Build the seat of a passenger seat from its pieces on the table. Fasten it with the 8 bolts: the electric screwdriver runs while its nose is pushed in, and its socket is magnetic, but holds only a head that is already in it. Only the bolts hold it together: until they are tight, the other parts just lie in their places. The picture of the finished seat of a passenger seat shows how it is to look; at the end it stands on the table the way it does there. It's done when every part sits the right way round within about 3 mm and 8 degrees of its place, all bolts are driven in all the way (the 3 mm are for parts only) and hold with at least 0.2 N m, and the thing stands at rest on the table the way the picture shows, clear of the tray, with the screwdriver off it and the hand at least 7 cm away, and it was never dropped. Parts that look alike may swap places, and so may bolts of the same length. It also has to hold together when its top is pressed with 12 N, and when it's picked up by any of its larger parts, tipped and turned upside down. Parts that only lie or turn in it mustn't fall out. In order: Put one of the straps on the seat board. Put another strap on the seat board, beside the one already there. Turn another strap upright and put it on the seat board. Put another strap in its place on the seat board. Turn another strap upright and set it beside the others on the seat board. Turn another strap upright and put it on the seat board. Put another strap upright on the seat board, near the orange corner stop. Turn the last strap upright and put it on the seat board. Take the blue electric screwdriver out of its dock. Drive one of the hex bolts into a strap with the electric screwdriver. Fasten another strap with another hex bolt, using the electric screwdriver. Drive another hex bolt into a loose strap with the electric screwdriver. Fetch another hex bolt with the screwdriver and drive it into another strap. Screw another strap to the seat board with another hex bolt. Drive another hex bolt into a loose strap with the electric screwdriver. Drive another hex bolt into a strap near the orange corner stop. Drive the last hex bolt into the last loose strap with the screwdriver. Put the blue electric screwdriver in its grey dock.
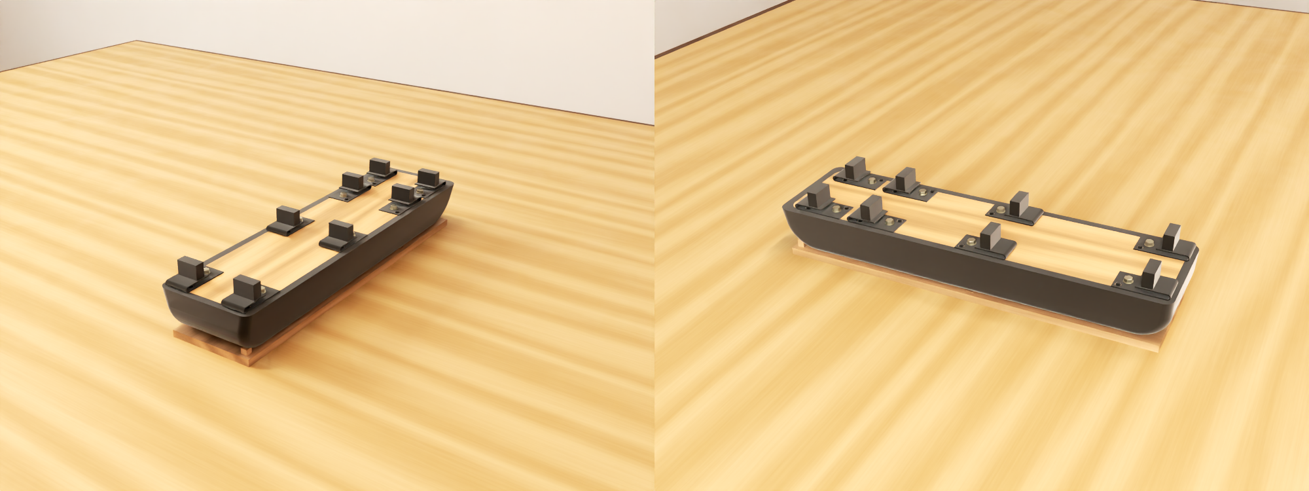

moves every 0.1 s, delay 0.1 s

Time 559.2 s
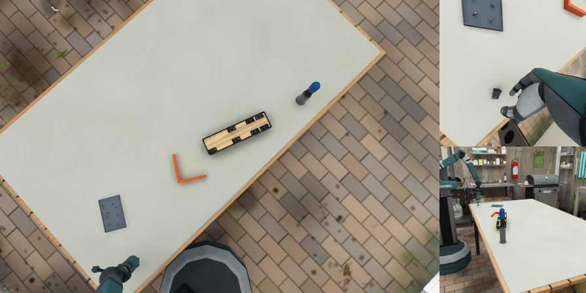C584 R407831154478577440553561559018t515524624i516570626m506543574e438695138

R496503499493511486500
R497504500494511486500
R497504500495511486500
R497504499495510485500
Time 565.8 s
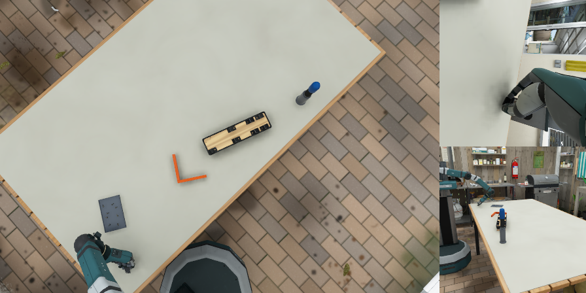C584 R402843156505571430600499506007t515530625i516560626m506543574e427751142

Rt501511497i501491497
Rm500500497
Rt501511497i501490497m500500497
Ri502490497m500500497
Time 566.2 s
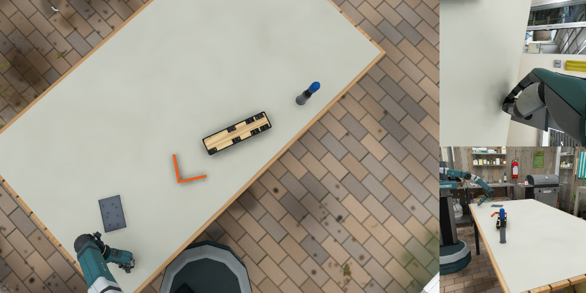C584 R402843156505571430600499506005t515531624i516559625m506544572e427751142

Rm500500497
R500499500m500500497
R500497500m500500497
R500494500499499501500m500500497
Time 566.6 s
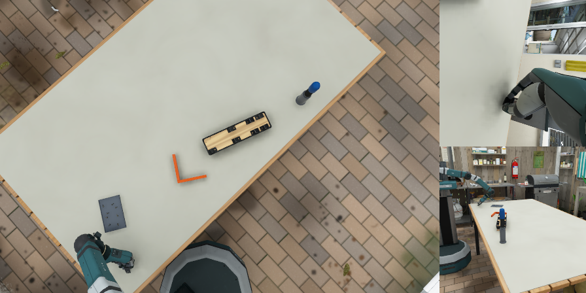C584 R402843156505571430600499506005t515531624i516559625m506544568e427751142

R500491500498498502500m500500497
R501489500496497504500m500500497
R502488500493495506500t502511497m500501498
R503488501490492508500m500501498
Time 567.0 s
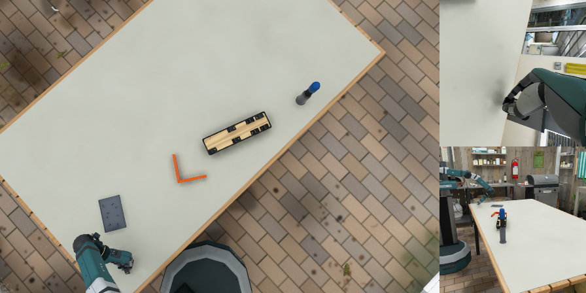C584 R402839156505569428600502509005t515531624i516559625m506544564e426747143

R502488501488491509500
R502489501487491510500
R502488501487490510500
R502488501488490511500
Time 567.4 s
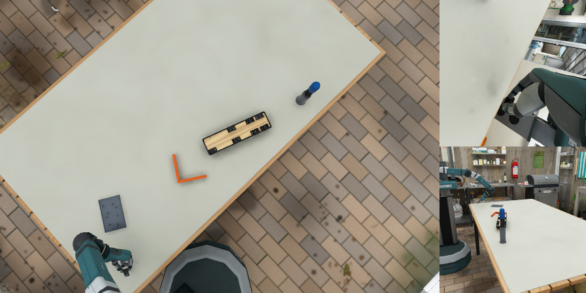C584 R403834156506556418597518519006t516531624i516559625m506545563e427743144

R501488500488490511500
R501489500488490510500
R502489501488491510500
R502489501488491510500
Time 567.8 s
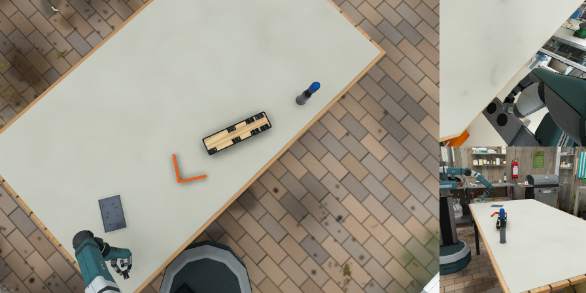C584 R403828156511542410589537528006t516531624i516559625m506545563e428741145

R502489501488490510500
R501489500488490511500
R501489500488490511500
R502489500488490510500
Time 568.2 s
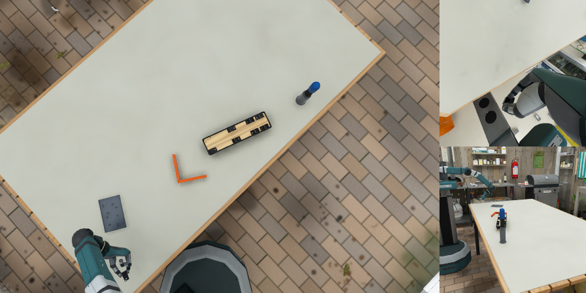C584 R404823156519527406577555532005t516531624i516559625m506545563e429739146

R501489500488490510500
R500491500488490510500
R500494499488490510500
R501497499488490511500
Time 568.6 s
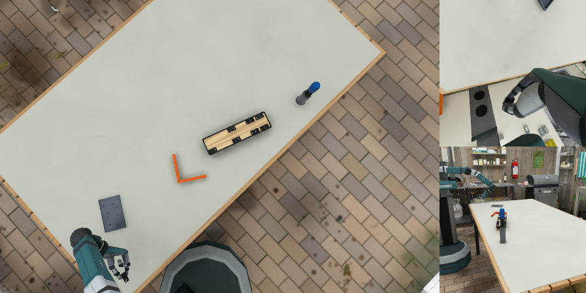C584 R405818156530514406562572531005t516531624i516559625m506545563e429738146

R501499500488490511500
R501501500488490510500
R501501499488490510500
R501500499488490510500
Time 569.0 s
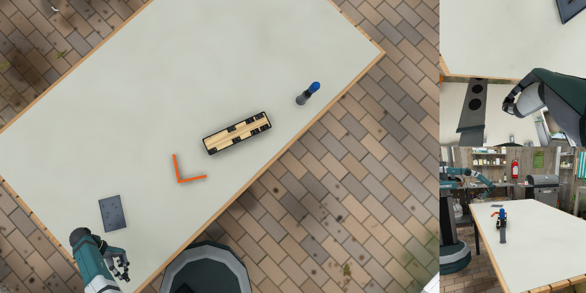C584 R406817156544503410546585525005t516531624i516559625m506545563e429741146

R502500499488490510500
R501500499488490510500
R501501499488489510500
R501501498488489510500
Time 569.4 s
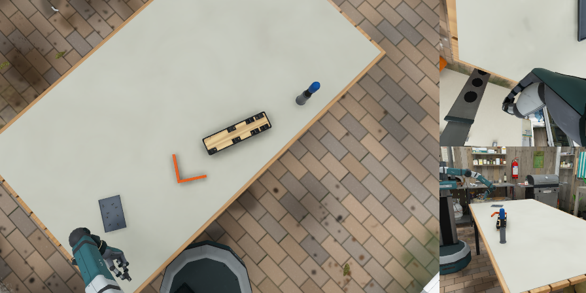C584 R407817156557495418529595515005t516531624i516559625m506545563e428744145

R501500498488490510500
R501500499489490510500
R501500499488490510500
R501500498488489510500
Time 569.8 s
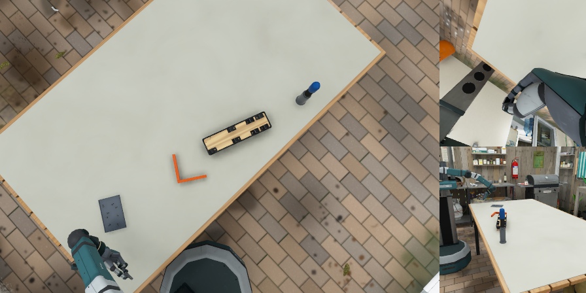C584 R407817156571491430513599501005t516531624i516559625m506545563e428747144

R501500498488489510500
R501499499488489510500
R501499499488490509500
R501499499488490509500
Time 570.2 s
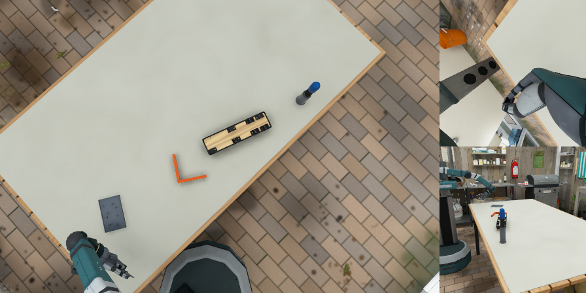C584 R408817155583491444499599483005t516531624i516559625m506545563e427748143

R501500498488489509500
R501500498488489510500
R502500498488489510500
R502499498488490509500
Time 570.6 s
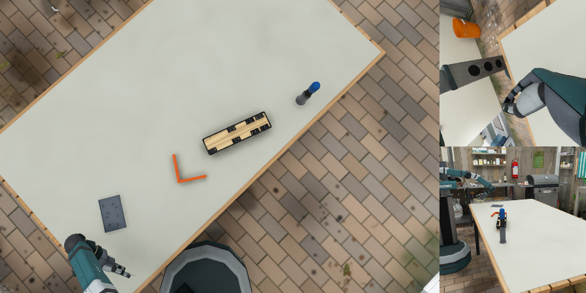C584 R409817155591495460490593465005t516531624i516559625m506545563e426748142

R502500498488490509500
R501502499487489509500
R501505499487489509500t502511497
R502508498488490509500
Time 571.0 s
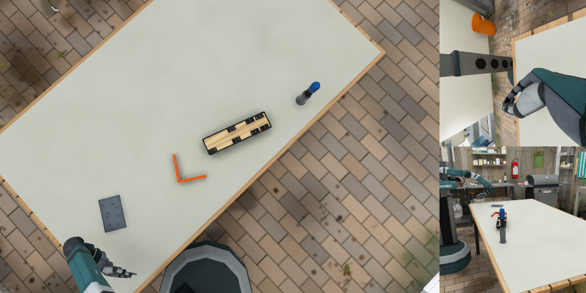C584 R410817155597502475484583446005t516531624i516559625m506545563e425748140

R502509498488490509500
R502510498487489509500
R502510498487489509500
R503509498488490509500
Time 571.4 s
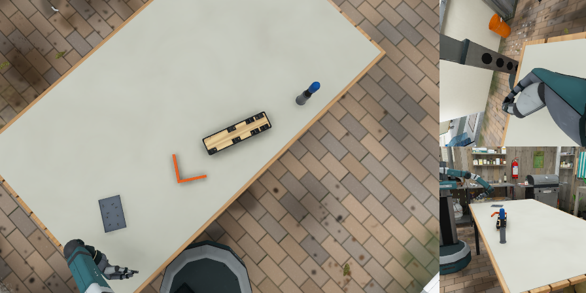C584 R410822155599512489484569429005t516531624i516559625m506545563e424750139

R503509498488490509500
R502509498487490509500
R502509498487490509500
R502509499487490509500
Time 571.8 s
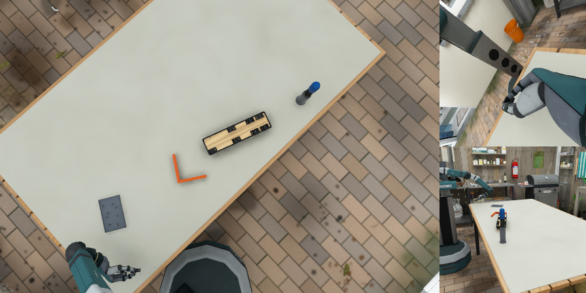C584 R411826155597524501488552415005t516531624i516559625m506545563e423751138

R503509499487490509500
R503509499487490509500
R503509499487490509500
R503510499487490509500
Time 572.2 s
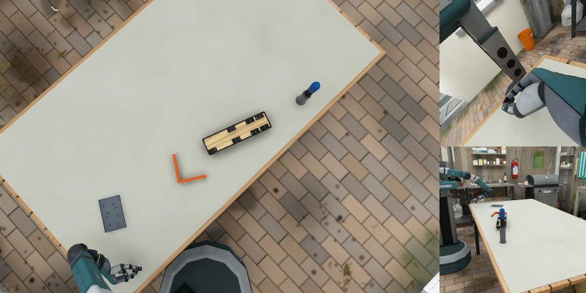C584 R412831155592538509496533406005t516531624i516559625m506545563e423751137

R503510499487490509500
R503510499488491508500
R502510500490493507500
R501510500493495505500t501510497
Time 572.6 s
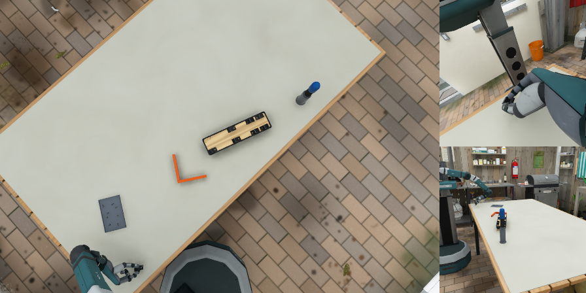C584 R413836154585552512506514401005t516531624i516559625m506545563e423752137

R500509500496497503500
R500506500498498502500
R501504500
R501502500
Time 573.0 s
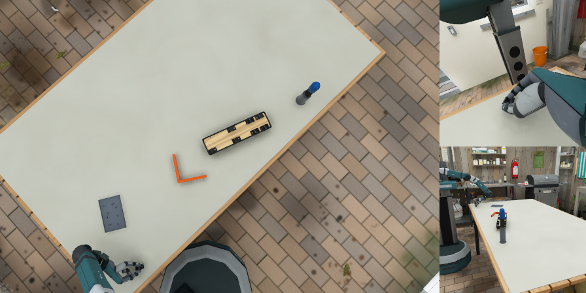C584 R413840155581558513511506401005t516531624i516559625m506545563e423755136

R500501500
hold
hold
hold
